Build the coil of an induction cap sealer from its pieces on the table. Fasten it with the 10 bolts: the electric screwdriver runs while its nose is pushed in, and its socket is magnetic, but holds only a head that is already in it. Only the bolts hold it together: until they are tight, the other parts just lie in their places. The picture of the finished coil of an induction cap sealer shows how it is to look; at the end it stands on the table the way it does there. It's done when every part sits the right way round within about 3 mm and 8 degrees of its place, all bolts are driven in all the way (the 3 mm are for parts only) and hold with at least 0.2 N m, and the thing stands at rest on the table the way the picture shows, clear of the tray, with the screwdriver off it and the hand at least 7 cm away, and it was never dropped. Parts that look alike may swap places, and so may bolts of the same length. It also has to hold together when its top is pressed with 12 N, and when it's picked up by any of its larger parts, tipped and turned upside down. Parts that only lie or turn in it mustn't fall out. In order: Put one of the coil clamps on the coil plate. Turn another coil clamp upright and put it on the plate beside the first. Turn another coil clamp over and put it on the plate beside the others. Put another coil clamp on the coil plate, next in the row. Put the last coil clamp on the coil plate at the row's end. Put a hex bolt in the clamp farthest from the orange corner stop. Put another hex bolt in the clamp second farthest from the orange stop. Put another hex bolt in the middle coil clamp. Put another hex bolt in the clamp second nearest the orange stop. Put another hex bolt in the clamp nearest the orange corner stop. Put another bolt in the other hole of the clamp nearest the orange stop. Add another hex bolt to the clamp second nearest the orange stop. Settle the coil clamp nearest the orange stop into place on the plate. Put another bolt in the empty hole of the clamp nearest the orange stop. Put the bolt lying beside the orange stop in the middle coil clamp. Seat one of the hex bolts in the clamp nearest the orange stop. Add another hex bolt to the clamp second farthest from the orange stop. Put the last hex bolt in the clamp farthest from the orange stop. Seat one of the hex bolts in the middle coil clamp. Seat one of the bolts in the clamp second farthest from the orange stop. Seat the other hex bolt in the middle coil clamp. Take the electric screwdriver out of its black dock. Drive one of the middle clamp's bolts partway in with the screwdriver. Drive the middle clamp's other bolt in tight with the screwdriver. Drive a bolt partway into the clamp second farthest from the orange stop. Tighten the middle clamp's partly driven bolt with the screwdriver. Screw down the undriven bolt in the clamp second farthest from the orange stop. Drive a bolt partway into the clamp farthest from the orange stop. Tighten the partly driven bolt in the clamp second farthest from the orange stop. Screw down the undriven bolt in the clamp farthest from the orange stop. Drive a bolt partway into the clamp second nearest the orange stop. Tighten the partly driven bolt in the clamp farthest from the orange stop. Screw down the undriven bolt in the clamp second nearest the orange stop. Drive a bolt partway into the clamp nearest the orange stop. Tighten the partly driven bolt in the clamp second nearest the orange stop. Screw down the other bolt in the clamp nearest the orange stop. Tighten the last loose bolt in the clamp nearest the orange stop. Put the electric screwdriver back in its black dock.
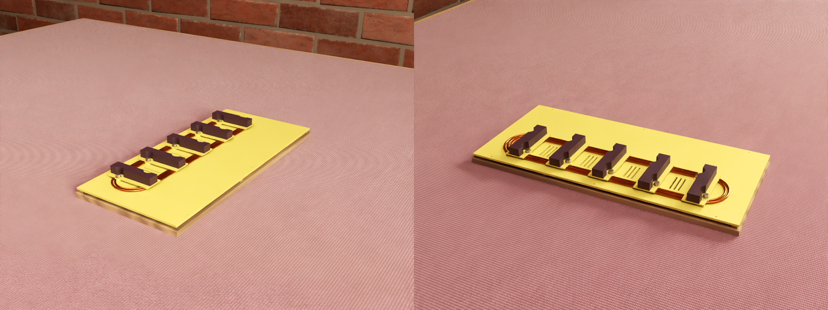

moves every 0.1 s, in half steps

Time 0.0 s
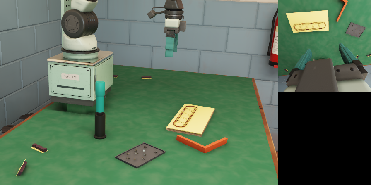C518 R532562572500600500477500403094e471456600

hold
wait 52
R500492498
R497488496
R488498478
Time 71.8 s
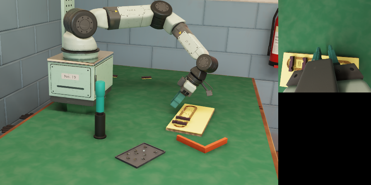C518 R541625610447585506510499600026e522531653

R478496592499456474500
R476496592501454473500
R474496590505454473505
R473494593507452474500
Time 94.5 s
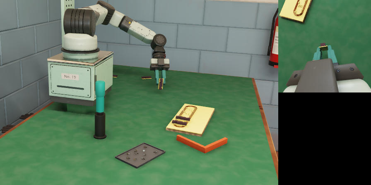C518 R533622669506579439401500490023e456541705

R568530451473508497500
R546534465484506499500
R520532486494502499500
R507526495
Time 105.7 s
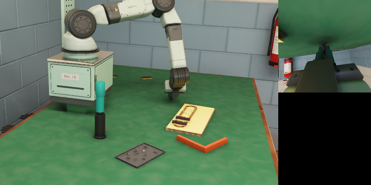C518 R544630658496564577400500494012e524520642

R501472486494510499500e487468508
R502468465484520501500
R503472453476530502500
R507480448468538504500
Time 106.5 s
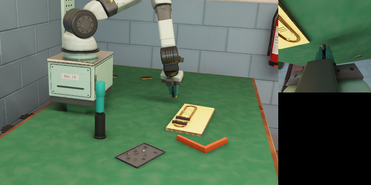C518 R546623640519589541410499544012e513501651

R504496455469544518500
R504498455469544520500
R504498455471544522500e480492524
R504498457474544523500
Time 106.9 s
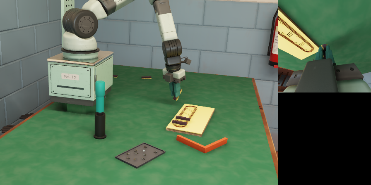C518 R546622630514598515430499571012e508497656

R504498458477544527500e494522532
R506498458479544528500
R506500458481544530500
R504500458482546532500
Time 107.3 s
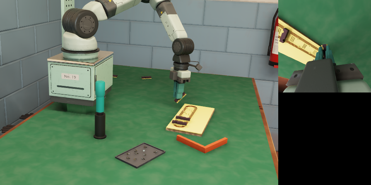C518 R548622620494600498457499590012e509505663

R504500458486544533500
R506500458490544532500
R506502458492546534500e543568468
R506502458494546536500
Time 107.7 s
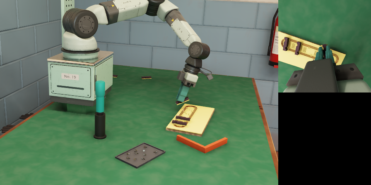C518 R549622611467594497489500599012e516519660

R508504458499544537500
R510506455502544534500
R510510453504544534500
R513516449506542533500
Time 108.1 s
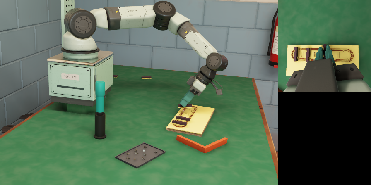C518 R551623601445582512522500597012e527533641

R510524455507532525500
R505528473506518511500
R504524487503508504500
R502516498
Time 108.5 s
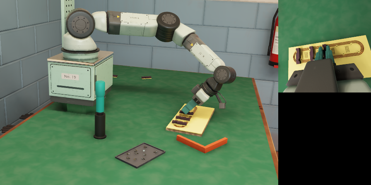C518 R552628596439576522535500594012e531543625

R500510502
hold
R500500500
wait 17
R498502502
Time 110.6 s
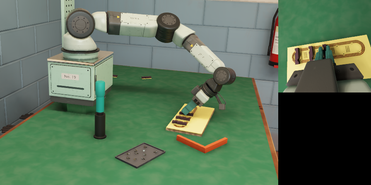C518 R552629596440577522534500594012e531544625

R496502503
hold
hold
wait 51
R500500500500500500514
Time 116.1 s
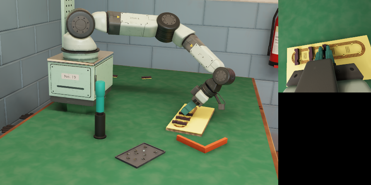C518 R552629596440577522534500594012e530544626

R500500500500500500509
hold
hold
hold
R500494500
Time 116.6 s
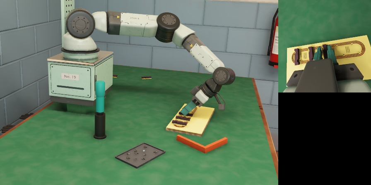C518 R552629596440577522534500594021e530544626

R498484500
R495478517500498500500
R490476545500494500500
R485480570499482496500
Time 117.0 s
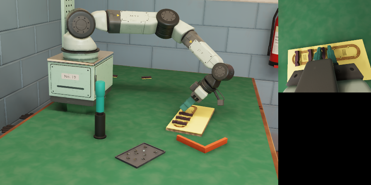C518 R551626599440577521533500594021e530539631

R481490583499468494500
R481494585499454492500
R481496581498446490500
R481496575498444490500
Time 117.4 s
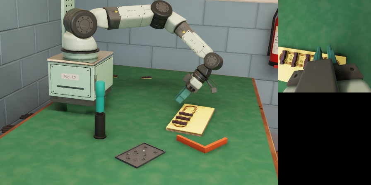C518 R546623619441581501501500600021e522532653

R483494574500442490504
R485496570502442491500
R481498573504442491500
R481500571504444491500e430476574
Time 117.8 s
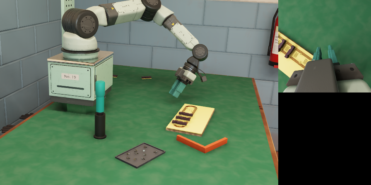C518 R543623635452585478458500591025e509525672

R483500572504442491500
R484498568506442491500
R483498570509442492500
R483498572509442494503
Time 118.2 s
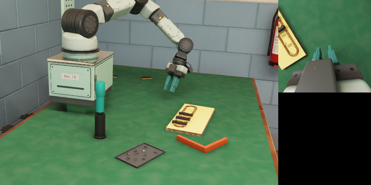C518 R539622650471589465423500564025e494519685

R483500572507442495500
R483500574509442494500
R485500570509442496496
R484500568510442498500
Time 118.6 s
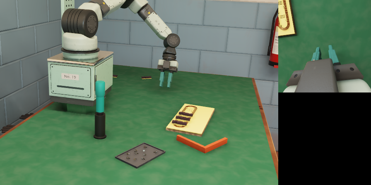C518 R535622666491592463403500524028e481513691

R483500570512444498500
R481500571512442500500e459476510
R483500570511444502500
R481500573511442502500
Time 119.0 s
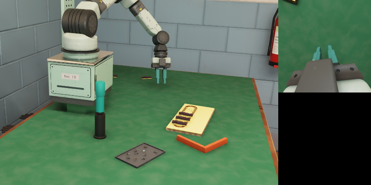C518 R531623682505595470402500481024e472508694

R485498570511444502500
R485500570509444504500
R485500572509442504500
R485502570509444506500
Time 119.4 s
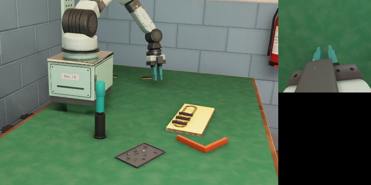C518 R528622697514597481419500441024e469503693

R483502570508442509500
R483504570506442509500
R482504568506444509500
R481504571506442509500
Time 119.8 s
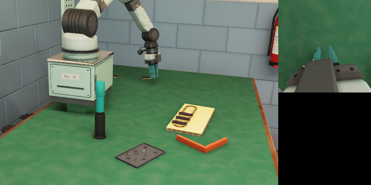C518 R524623713513599492452499412024e472502691

R483504572506442509500
R483506572504442511500
R485508570502444512500
R485510574500444510500
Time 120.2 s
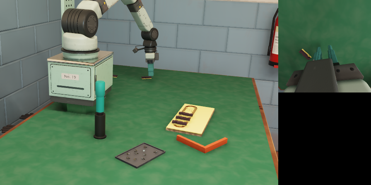C518 R520624728507600499494500400024e477506690

R482512581500444510500
R479520583499452508500
R478528588499462506500
R479534571499476504500
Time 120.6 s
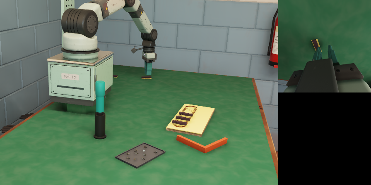C518 R516629747501600500531500405024e479520694

R489536539500490502500
R497530515
R500518502
R502508500
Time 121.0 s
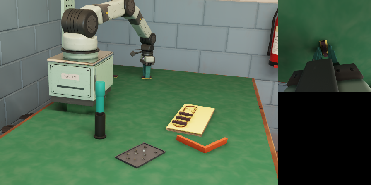C518 R515635752500600500536500407024e479529696

hold
hold
hold
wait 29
R500500500500500500493
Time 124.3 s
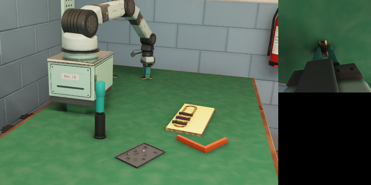C518 R515635752500600500536500407024e480529696

hold
hold
R500500500500500500493
hold
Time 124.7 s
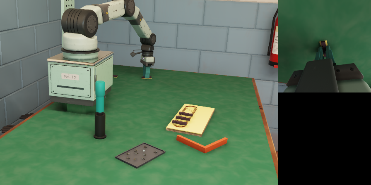C518 R515635752500600500536500407013e480529696

R500502500500500500496
hold
R500500500500500500496
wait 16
R500492500
R502480498
R508468478
R517464452500502500500
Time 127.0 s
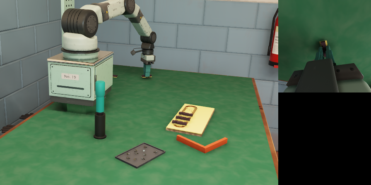C518 R515631750500600500536500407013e480524695

R523466427500506500500
R524472412498510500500
R527480407498512500500
R529486407500514502500
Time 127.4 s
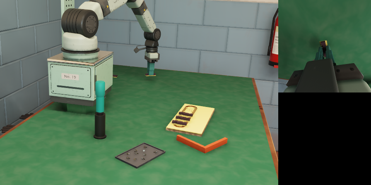C518 R521625733500600500529500404013e484509688

R531490405500516502500
R529492405498514500500
R529494403498514500500
R529498403500516500500
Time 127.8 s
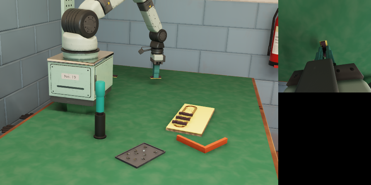C518 R526624714500600500520500402013e491500679

R529498405500516500500
R529498407500516500500
R531496407498516500500
R529496407498514500500
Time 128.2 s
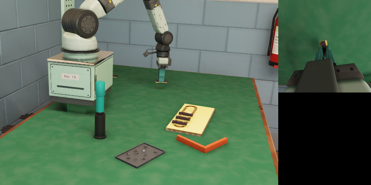C518 R534623691499600500506500400013e498495668

R531496403500514500500
R529496403500516500500
R529498403500516500500
R529502407500516500500
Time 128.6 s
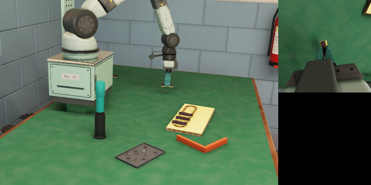C518 R540622670500600500495500400013e505491656

R529502405498516500500
R527502403498514500500
R527502405500514500500
R529502403500516498500
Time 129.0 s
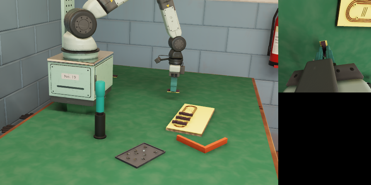C518 R546623649499600500483500401013e511491642

R529504405500516498500
R529506403500516500500
R529508405500514500500
R531506405500514500500
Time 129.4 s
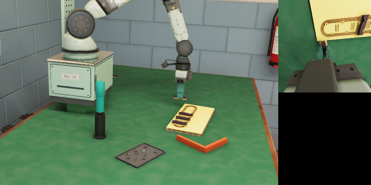C518 R552624628500600500472500404013e516492628

R530510409500510500500
R529514415500506500500
R522520433498504500500
R513524461
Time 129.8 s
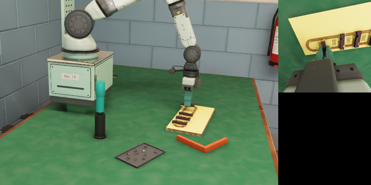C518 R558627610500600500466500406013e520497616

R505522481
R501514494
R500508500
hold
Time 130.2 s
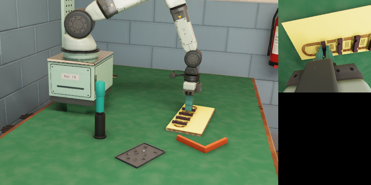C518 R559631607500600500467499406013e521500615

hold
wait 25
R500502500
R500506500
hold
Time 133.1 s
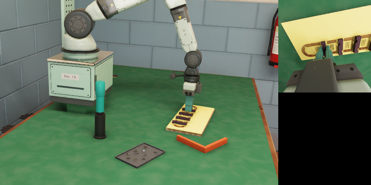C518 R559631608500600500467499406013e522500615

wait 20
R500502500
hold
hold
hold
hold
hold
hold
R498502502
R498500502
R496500503
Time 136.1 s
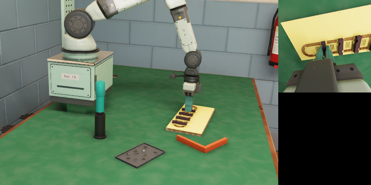C518 R559631608500600499467499406013e522500615

hold
hold
R500502500
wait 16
R502500500
R502500498
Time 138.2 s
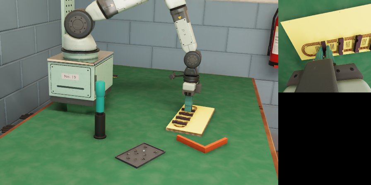C518 R559631608500600500467500406013e522500615

hold
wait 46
R500500500500500500515
R500500500500500500508
hold
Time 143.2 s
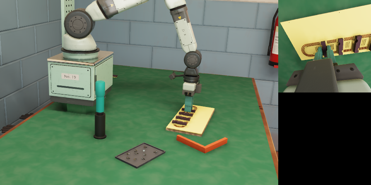C518 R559631608500600500467500406025e522500615

hold
hold
hold
R500498500
R500488500
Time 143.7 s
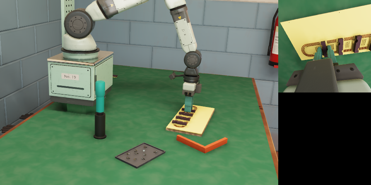C518 R559631608500600500467500406021e522500615

R495476507
R484470525500498500500
R472470544500490500500
R457474565500480500500
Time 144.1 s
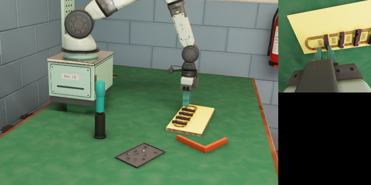C518 R555625613500600500470500405021e518494618

R449484577500470500504
R447490585500456500500
R447494585500448502500
R449496585500444502500
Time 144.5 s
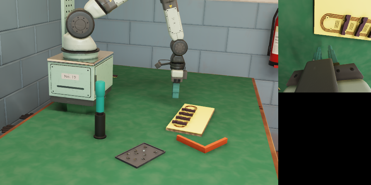C518 R544623631500600500500500400025e513488628

R450500583500442500500
R449500585500440500500
R445500586500442502500
R446498581500444500503
